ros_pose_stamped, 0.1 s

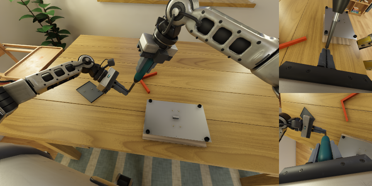R 451 117 255, -2 42 -91, 56 -74 -36, 31. L 445 200 100, 4 -79 -62, -100 -6 0, 2. Base. Head 18 50. Camera 114 24 534, 61 20 -77, 31 -95 0
right_pose: {position: {x: 0.4509, y: 0.1169, z: 0.2545}, orientation: {x: -0.932, y: -0.290, z: -0.053, w: 0.208}}
right_gripper: {position: 0.0309}
left_pose: {position: {x: 0.4448, y: 0.1996, z: 0.1002}, orientation: {x: 0.654, y: -0.617, z: 0.316, w: 0.302}}
left_gripper: {position: 0.0017}
base: {forward: 0.0000, left: 0.0000, turn_left: 0.000}
head: {pan: 0.312, tilt: 0.873}

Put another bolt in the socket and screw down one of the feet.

right_pose: {position: {x: 0.4518, y: 0.1159, z: 0.2535}, orientation: {x: -0.940, y: -0.263, z: -0.046, w: 0.213}}
right_gripper: {position: 0.0209}
left_pose: {position: {x: 0.4447, y: 0.1994, z: 0.1005}, orientation: {x: 0.654, y: -0.617, z: 0.317, w: 0.302}}
left_gripper: {position: 0.0000}
base: {forward: 0.0001, left: 0.0001, turn_left: 0.000}
head: {pan: 0.311, tilt: 0.872}
